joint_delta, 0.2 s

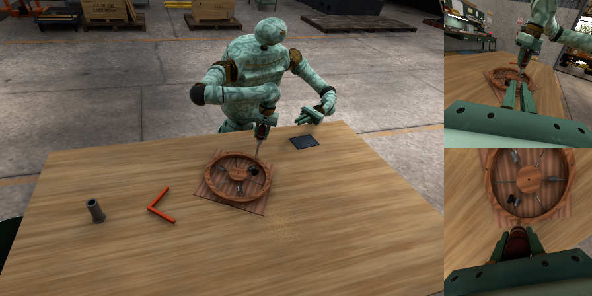R joints 113 52 -89 115 -128 120 66, 491 -246 947, 7 -8 -99, -71 -70 1, 35. L joints 63 38 -58 109 -71 38 -66, 497 -21 962, 7 -99 -9, -100 -7 0, 10. Torso joints 211. Base. Camera 1128 -873 1631, -62 41 -66, 50 86 6

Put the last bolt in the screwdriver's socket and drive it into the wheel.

R497501500501499498501490 L500500500500500500499500
